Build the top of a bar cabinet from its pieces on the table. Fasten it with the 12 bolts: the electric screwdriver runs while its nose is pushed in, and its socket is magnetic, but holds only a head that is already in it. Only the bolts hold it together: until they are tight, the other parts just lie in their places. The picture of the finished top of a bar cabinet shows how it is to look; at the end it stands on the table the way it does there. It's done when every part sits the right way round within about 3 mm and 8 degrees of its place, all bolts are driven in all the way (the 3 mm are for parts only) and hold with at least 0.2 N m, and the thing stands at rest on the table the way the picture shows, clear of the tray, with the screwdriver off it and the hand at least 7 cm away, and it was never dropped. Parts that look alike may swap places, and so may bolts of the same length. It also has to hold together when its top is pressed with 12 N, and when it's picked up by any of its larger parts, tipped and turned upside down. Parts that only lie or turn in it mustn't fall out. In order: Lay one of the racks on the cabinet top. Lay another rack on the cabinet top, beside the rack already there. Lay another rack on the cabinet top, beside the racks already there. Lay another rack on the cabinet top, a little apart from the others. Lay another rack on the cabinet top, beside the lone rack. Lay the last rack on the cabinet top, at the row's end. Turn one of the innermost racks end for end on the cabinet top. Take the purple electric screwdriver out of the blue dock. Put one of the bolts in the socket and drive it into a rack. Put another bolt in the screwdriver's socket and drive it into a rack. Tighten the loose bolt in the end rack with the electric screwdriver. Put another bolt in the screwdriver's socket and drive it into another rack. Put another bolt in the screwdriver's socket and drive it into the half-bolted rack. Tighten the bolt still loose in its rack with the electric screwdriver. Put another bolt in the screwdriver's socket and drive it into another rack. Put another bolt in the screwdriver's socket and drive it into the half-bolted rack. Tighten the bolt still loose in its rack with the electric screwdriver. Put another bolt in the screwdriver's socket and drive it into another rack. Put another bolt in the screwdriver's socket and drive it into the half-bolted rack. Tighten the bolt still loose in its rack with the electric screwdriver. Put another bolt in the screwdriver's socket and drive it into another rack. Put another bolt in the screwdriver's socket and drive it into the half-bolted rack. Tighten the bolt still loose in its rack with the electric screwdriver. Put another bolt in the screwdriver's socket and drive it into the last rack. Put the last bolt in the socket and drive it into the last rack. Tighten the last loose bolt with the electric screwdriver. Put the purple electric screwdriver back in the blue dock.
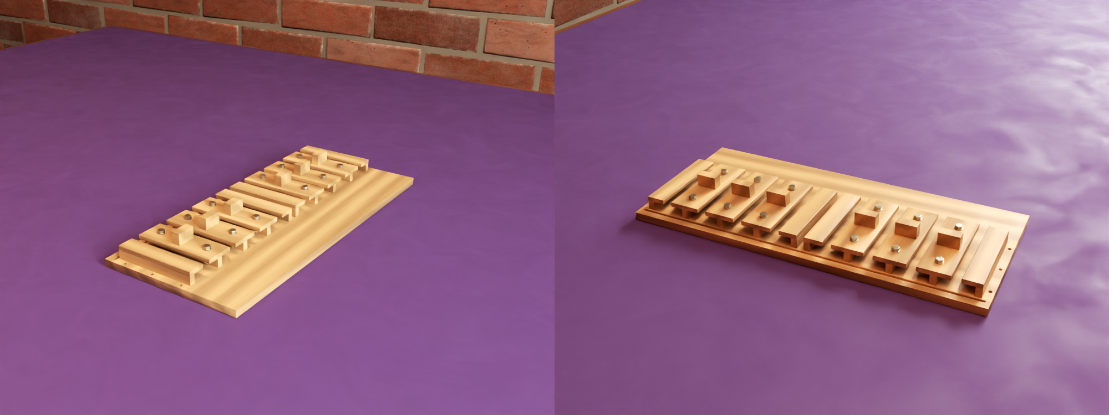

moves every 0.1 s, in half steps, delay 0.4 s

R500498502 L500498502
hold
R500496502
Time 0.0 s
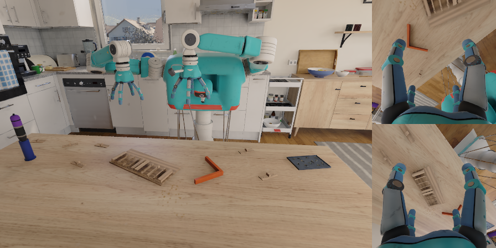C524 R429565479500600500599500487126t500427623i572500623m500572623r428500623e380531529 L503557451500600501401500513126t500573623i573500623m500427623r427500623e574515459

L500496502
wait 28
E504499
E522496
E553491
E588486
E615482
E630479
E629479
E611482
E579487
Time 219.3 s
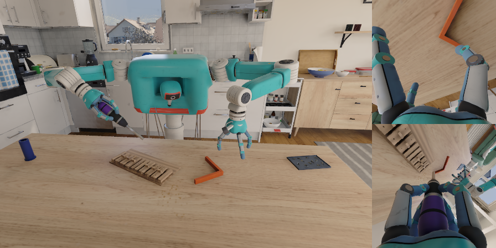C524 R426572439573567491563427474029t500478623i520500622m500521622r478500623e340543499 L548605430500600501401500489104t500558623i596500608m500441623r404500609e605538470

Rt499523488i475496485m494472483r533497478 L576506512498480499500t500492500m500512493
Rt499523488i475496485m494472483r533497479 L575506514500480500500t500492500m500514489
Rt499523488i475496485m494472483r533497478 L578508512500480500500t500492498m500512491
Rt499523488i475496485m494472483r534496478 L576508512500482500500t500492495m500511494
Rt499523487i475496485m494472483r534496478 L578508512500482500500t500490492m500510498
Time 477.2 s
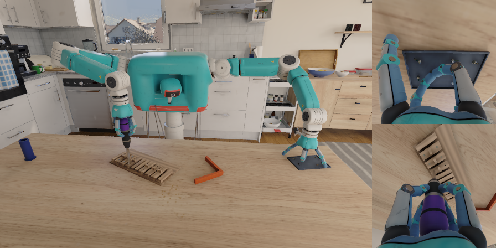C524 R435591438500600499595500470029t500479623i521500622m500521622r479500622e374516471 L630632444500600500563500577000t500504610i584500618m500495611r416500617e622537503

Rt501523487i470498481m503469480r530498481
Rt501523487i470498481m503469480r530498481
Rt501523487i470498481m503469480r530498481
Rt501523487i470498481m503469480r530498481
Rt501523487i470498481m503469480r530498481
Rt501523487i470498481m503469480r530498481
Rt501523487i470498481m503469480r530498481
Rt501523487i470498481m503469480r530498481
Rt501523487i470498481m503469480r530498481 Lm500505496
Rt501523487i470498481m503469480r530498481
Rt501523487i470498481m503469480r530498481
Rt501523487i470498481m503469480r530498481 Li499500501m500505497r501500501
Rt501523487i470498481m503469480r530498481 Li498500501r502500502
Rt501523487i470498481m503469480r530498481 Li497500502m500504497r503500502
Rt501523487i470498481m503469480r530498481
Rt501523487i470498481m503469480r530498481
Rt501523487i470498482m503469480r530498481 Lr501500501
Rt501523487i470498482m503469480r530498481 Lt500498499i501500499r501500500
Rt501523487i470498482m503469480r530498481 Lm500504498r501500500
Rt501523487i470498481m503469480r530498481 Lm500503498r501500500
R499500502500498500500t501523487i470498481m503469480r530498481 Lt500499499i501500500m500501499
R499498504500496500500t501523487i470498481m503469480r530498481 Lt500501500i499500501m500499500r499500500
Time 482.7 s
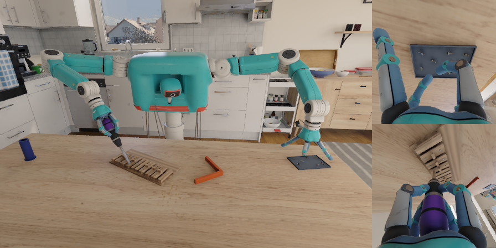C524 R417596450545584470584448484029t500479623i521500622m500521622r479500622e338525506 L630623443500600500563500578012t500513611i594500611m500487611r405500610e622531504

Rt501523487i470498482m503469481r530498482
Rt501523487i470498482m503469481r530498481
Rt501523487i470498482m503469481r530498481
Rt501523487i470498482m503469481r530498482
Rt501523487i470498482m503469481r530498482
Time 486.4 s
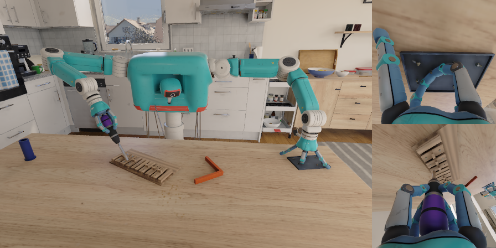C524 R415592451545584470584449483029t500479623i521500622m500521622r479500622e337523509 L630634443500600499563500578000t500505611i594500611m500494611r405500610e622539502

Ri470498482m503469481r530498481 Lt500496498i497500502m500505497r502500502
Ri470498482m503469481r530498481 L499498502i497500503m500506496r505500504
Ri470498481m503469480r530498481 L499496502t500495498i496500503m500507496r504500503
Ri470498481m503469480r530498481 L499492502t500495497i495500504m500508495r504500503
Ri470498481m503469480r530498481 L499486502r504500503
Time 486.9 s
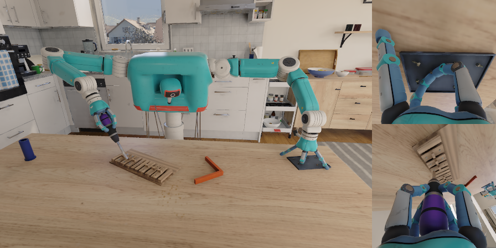C524 R414591451545584470584449484029t500479623i521500622m500521622r479500622e336523510 L630635443500600500563500578000t500506610i592500612m500494610r408500613e622539502

Ri470498482m503469481r530498481 L499486502i497500502m500508494
Ri470498482m503469481r530498481 L499486502r503500502
Ri470498482m503469481r530498481 L499490502
Ri470498481m503469480r530498481 Li499500501
Ri470498481m503469480r530498481 Li498500501
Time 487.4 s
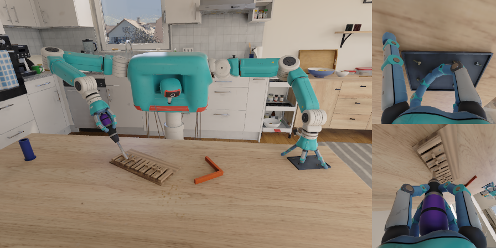C524 R414591451545584470584449483029t500479623i521500622m500521622r479500622e336523510 L630633443500600500563500577000t500505610i586500617m500494611r413500616e622538502

Ri470498481m503469480r530498481 Lr501500501
Ri470498482m503469481r530498481
Ri470498482m503469481r530498481 Lt500496497i498500501m500507495
Ri470498482m503469481r530498481 Lt500497497i497500501m500506495
Ri470498481m503469480r530498481 Lt500497498m500505496
Ri470498481m503469480r530498481 Lt500498498i498500501r499500499
Ri470498482m503469481r530498481 Li498500501m500504497
Ri470498482m503469481r530498481 Li499500500r498500498
Ri470498482m503469481r530498481 Lt500498499i501500500r497500498
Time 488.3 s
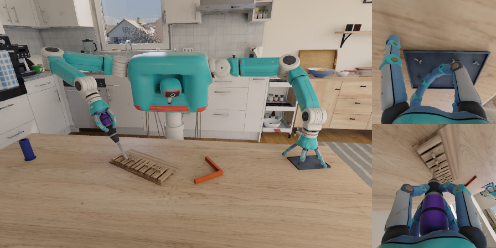C524 R414591451545584470584449483029t500479623i521500622m500521622r479500622e336523510 L630632444500600500563500578000t500505610i581500620m500494611r416500618e622537503

Ri470498481m503469480r530498481 Li502500499r496500497
Ri470498481m503469480r530498481 Li503500498
Ri470498482m503469481r530498481 Li502500498r496500497
Ri470498482m503469481r530498481 L500494500
Ri470498482m503469481r530498481 L500488500i502500499
Ri470498482m503469481r530498481 L500476500500502500500i502500499r496500497
Ri470498482m503469481r530498481 L499466502
Ri470498481m503469480r530498481 L495462503499510502500
Ri470498481m503469480r530498481 L484466504499524504500
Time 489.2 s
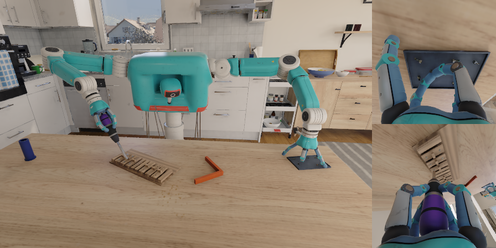C524 R414591451545584470584449483029t500479623i521500622m500521622r479500622e336523510 L630632443500600500563500578000t500505611i582500618m500494611r415500617e622537503

Ri470498482m503469481r530498481 L474474505500538506500
Ri470498482m503469481r530498481 L463484504499552510500
Ri470498482m503469481r530498481 L459490505499560510500i501500500
Ri470498481m503469480r530498481 L457492506497564512500m500503497
Ri470498481m503469480r530498481 L457492506497564512500
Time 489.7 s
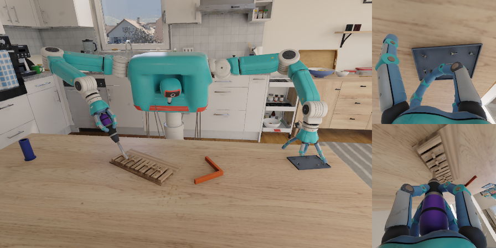C524 R414591451545584470584449483029t500479623i521500622m500521622r479500622e336523510 L627624444499600500573501569000t500505611i583500618m500494611r414500617e622531504

Ri470498482m503469481r530498481 L457492506495564511500
Ri470498482m503469481r530498481 L456492508493564510500t500499499
Ri470498482m503469481r530498481 L457492506493562510500
Ri470498481m503469480r530498481 L455492505492564512500
Ri470498481m503469480r530498481 L455492505490564514500
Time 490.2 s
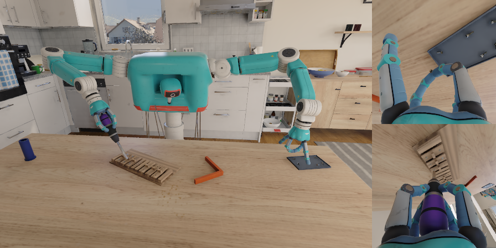C524 R414591451545584470584449483029t500479623i521500622m500521622r479500622e336523510 L616622445489599501598511519000t500505610i585500617m500494611r414500617e622529505

Ri470498482m503469481r530498481 L457490506488562513500
Ri470498482m503469481r530498481 L457490504486562513500
Ri470498481m503469481r530498481 L455492505486562513500
Ri470498481m503469481r530498481 L455492505486562513500
Ri470498481m503469481r530498481 L455492505484562512500
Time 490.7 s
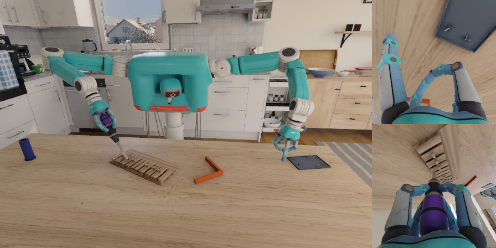C524 R414592451545584470584449483029t500479623i521500622m500521622r479500622e336523510 L603621446479598502590520461000t500505610i584500617m500494610r414500617e622529505

Ri470498482m503469481r530498481 L457492506482560511500
Ri470498482m503469481r530498481 L457492506481562513500
Ri470498481m503469481r530498481 L455490505481562513500
Ri470498481m503469481r530498481 L455492505480560513500
Ri470498481m503469481r530498481 L457492506477560514500
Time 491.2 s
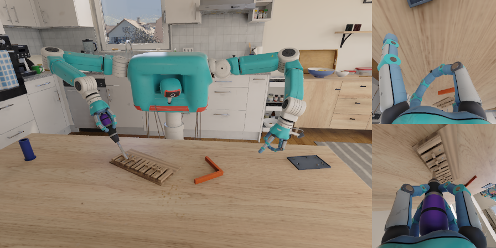C524 R414591451545584470584449483029t500479623i521500622m500521622r479500622e336523510 L591620447471595503551519416000t500505610i584500617m500494610r414500617e622529505

Ri470498481m503469481r530498481 L457490506477558514500
Ri470498481m503469481r530498481 L457490506475558514500
Ri470498481m503469481r530498481 L457492506475558514500
Ri470498481m503469481r530498481 L456492508475558514500
Ri470498481m503469481r530498481 L454490507473558515500r497500498
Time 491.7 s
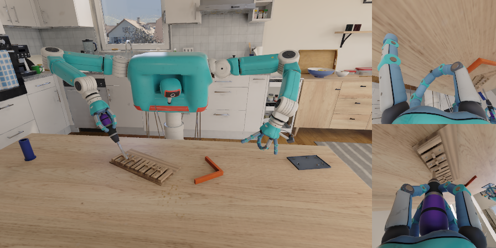C524 R414591451545584470584449483029t500479623i521500622m500521622r479500622e336523510 L579618449462592505496503400000t500505610i584500617m500494610r414500617e622532505

Ri470498481m503469481r530498481 L454490507471556514500
Ri470498481m503469481r530498481 L457492506471556514500
Ri470498481m503469481r530498481 L458492507469556514500e498514493
Ri470498481m503469481r530498481e502492499 L457490506468556516500
Ri470498481m503469481r530498481 L457490506468554516500
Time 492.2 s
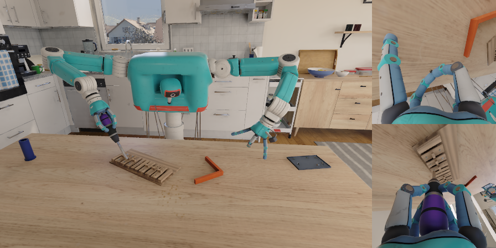C524 R414591451545584470584449483029t500479623i521500622m500521622r479500622e336523510 L566616450453588506446477419000t500505610i584500617m500494610r413500616e622536504

Ri470498481m503469481r530498481 L457492504466552515500
Ri470498481m503469481r530498481 L457496506464552515500
Ri470498481m503469481r530498481 L455490505464552515500
Ri470498481m503469481r530498481 L454492507464552515500
Ri470498481m503469481r530498481 L457492506462550516500
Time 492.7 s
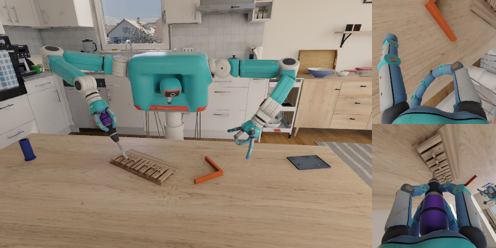C524 R414591451545584470584449484029t500479623i521500622m500521622r479500622e337521510 L555615451445583507420450465000t500505610i584500617m500494610r411500614e622540502

Ri470498481m503469481r530498481 L457492506462550516500
Ri470498481m503469481r530498481 L454492507460550515500
Ri470498481m503469481r530498481 L455492503460548515500
Ri470498481m503469481r530498481 L457492504460546515500
Ri470498481m503469481r530498481 L457490506458546517500
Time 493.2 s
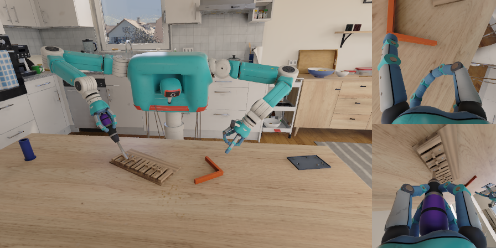C524 R414591451545584470584449483029t500479623i521500622m500521622r479500622e337522510 L542614453438578508425438523000t500505610i584500617m500494610r411500614e621549501

Ri470498481m503469481r530498481 L455490505456546516500
Ri470498481m503469481r530498481 L455492505456546516500
Ri470498481m503469481r530498481 L455492505456544516500
Ri470498481m503469481r530498481 L457492506456542516500
Ri470498481m503469481r530498481 L458492507454542516500
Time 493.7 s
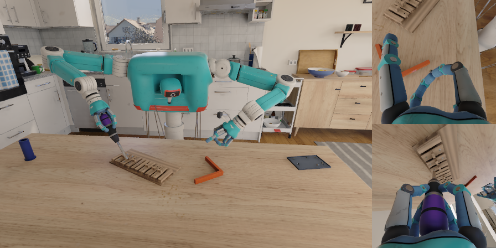C524 R414591451545584470584449483029t500479623i521500622m500521622r479500622e337522510 L530612454431571509456448573000t500505610i584500617m500494610r411500614e619559499

Ri470498481m503469481r530498481 L459492505456540516500
Ri470498481m503469481r530498481 L463492504461534513500
Ri470498481m503469481r530498481 L474494503472524509500
Ri470498481m503469481r530498481 L486494504484514506500
Ri470498481m503469481r530498481
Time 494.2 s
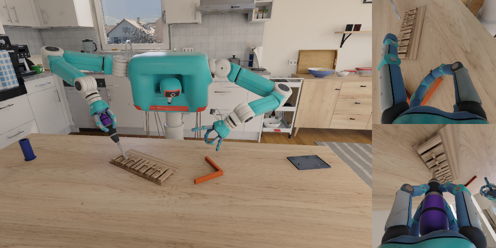C524 R414591451545584470584449483029t500479623i521500622m500521622r479500622e337522510 L518611455424565510497482598000t500505610i584500617m500494610r411500614e614569496

Ri470498481m503469481r530498481 L499496502
Ri470498481m503469481r530498481
Ri470498481m503469481r530498481
Ri470498481m503469481r530498481
Ri470498481m503469481r530498481
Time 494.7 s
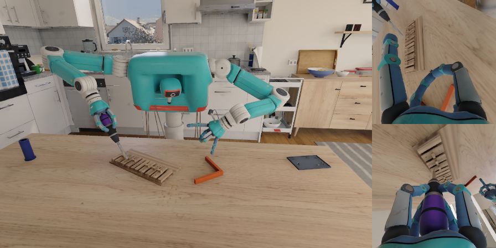C524 R414591451545584470584449483029t500479623i521500622m500521622r479500622e337522510 L513610455422562510513500599000t500505610i584500617m500494610r411500614e611574495

R507492504501500498500i470498481m503469481r530498481
R517488505501500496500i470498481m503469481r530498481
R533482508502500492500i470498481m503469481r530498481
R552474509506498487500t501523486i470498481m503469481r530498481
R567470513507496483500t501523486i470498481m503469481r530498481
R573470513507498483500i470498481m503469481r530498481
R575472514509498484500i470498481m503469481r530498481
R573472513509496484500t501523487i470498482m503469481r530498481
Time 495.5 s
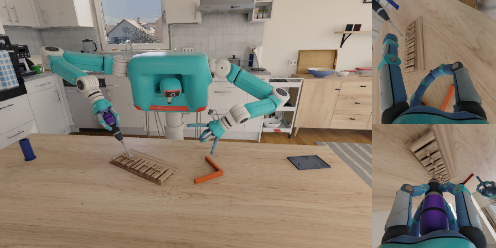C524 R419590452549582471582446483029t500479623i521500622m500521622r479500622e337522508 L513610455422562510513500599000t500505610i584500617m500494610r411500614e611574495

R573472513509496482500t501523487i470498481m503469481r530498481e528500456 Lt500499500
R575474514509496482500t501523487i470498481m503469481r530498481
R577474514509496484500t501523487i470498481m503469481r530498481
R577476514509498484500t501523487i470498482m503469481r530498481 Lm500504497
R576476512509498484500t501523487i470498482m503469481r530498481
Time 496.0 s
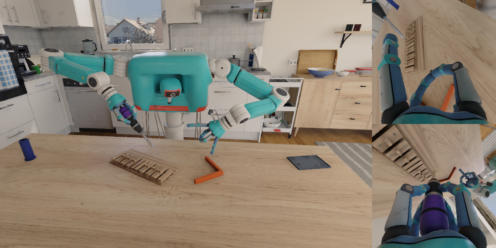C524 R439583456561576479574435480029t500479623i521500622m500521622r479500622e343523498 L513610455422562510513500599000t500505610i584500617m500494610r411500614e611574495

R574480511508496486500t501523487i470498482m503469481r530498481e545506455
R569484508505496489500t501523487i470498482m503469481r530498481
R562490504502498492500t501523487i470498481m503469481r530498481
R554496499502500494500t501523487i470498481m503469481r530498481
R547502497t501523487i470498481m503469481r530498481
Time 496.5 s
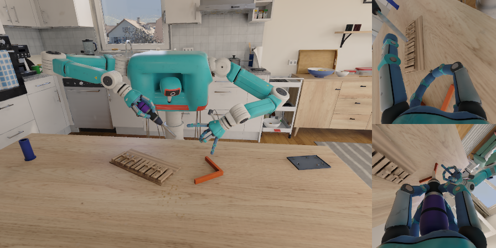C524 R460578459573568488564427476029t500479623i520500622m500521622r479500622e352525485 L513610455422562510513500599000t500505610i584500617m500494610r411500614e611574495

R539504495t501523487i470498482m503469481r530498481
R532506497t501523487i470498482m503469481r530498481
R523506499t501523487i470498481m503469481r530498481
R515504500t501523487i470498481m503469481r530498481
R506500502t501523487i470498481m503469481r530498481
